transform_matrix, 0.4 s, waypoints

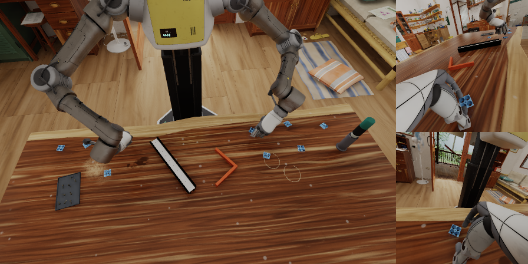R 441 -329 36, -19 -31 -93, -84 54 -1, 24, tips 15 23 122, 17 79 124, 7 47 80, -11 43 72. L 438 317 32, -24 -27 -93, -77 64 1, 11, tips 17 -31 122, 18 -70 124, 7 -48 72, -11 -45 63. Base. Camera 975 4 869, -56 4 -83, 10 99 -2
right matrix: -0.510 -0.840 -0.186 0.441 -0.782 0.543 -0.306 -0.329 0.358 -0.011 -0.933 0.036; gripper: 0.024; thumb: 0.015 0.023 0.122; index: 0.017 0.079 0.124; middle: 0.007 0.047 0.080; ring: -0.011 0.043 0.072
left matrix: -0.595 -0.768 -0.237 0.438 -0.720 0.640 -0.267 0.317 0.357 0.012 -0.934 0.032; gripper: 0.011; thumb: 0.017 -0.031 0.122; index: 0.018 -0.070 0.124; middle: 0.007 -0.048 0.072; ring: -0.011 -0.045 0.063
base: 0.000 0.000 0.000

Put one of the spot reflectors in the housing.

right matrix: -0.510 -0.840 -0.186 0.441 -0.782 0.543 -0.306 -0.329 0.358 -0.011 -0.934 0.036; thumb: 0.015 0.023 0.123
left matrix: -0.646 -0.723 -0.247 0.478 -0.673 0.691 -0.262 0.229 0.360 -0.003 -0.933 0.081; gripper: 0.000; thumb: 0.016 -0.035 0.121; index: 0.018 -0.066 0.122; middle: 0.007 -0.047 0.072
